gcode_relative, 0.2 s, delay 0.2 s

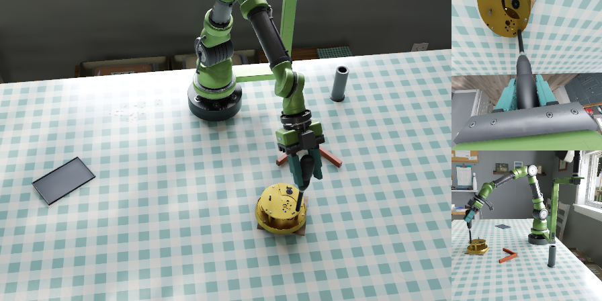R 487 170 979, 56 16 -82, -28 96 0, 39. Camera 1229 -98 1974, -64 7 -76, 11 99 0

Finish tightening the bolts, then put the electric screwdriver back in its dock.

G91 G1 X-12.8 Y6.3 Z1.8 A0.0 B0.0 C0.0 S29.2
